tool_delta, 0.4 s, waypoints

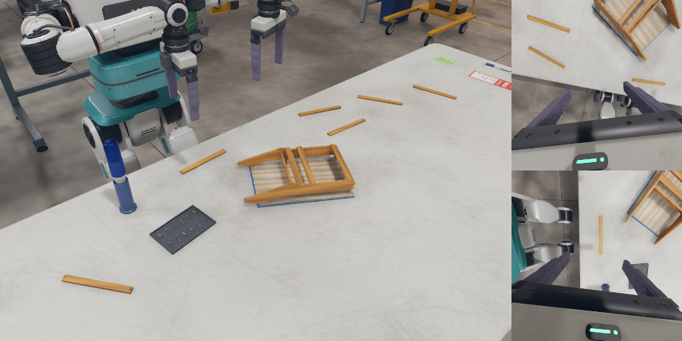R -206 591 1019, -2 100 1, 54 2 -84, 128. L 36 571 1208, 0 100 0, -52 0 -85, 128. Base. Camera 809, 0 63 77, 100 0 0

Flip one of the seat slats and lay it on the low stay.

R502503501498500483500 L499499501499500500500
